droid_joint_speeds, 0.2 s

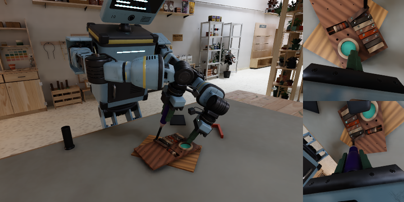R joints 103 6 -89 62 -79 103 -20, 488 -29 183, -39 -7 -92, 90 -22 -37, 34. L joints 79 12 -63 50 86 -89 -100, 533 72 44, -34 -41 -84, -76 64 0, 0. Torso joints 456. Base. Camera 1022 -445 472, -80 51 -31, 55 83 -3

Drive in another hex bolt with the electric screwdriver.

[0.00, 0.00, 0.00, 0.00, 0.00, 0.00, 0.00, 0.82, 0.00, 0.00, 0.00, 0.00, 0.00, 0.00, 0.00, 1.00, 0.000, 0.000, 0.000, 0.00]
